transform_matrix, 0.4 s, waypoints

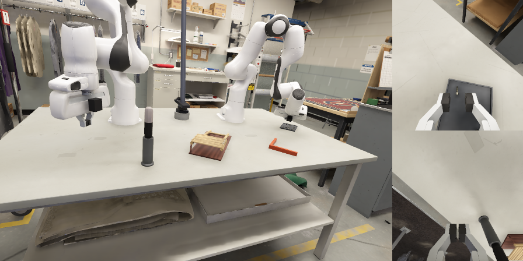R 577 -506 171, 0 1 -100, -80 60 1, 3. L 200 714 54, -54 46 -70, 65 76 0, 22. Camera 1292 -426 406, -87 36 -33, 35 93 10
right matrix: -0.604 -0.797 -0.004 0.577 -0.797 0.604 0.005 -0.506 -0.002 0.006 -1.000 0.171; gripper: 0.003
left matrix: -0.532 0.649 -0.543 0.200 0.459 0.760 0.460 0.714 0.712 -0.004 -0.702 0.054; gripper: 0.022

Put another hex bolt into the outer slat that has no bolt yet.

right matrix: -0.602 -0.798 0.006 0.577 -0.798 0.602 0.009 -0.507 -0.011 0.001 -1.000 0.171; gripper: 0.006
left matrix: -0.539 0.636 -0.552 0.195 0.448 0.772 0.451 0.719 0.713 -0.004 -0.701 0.035
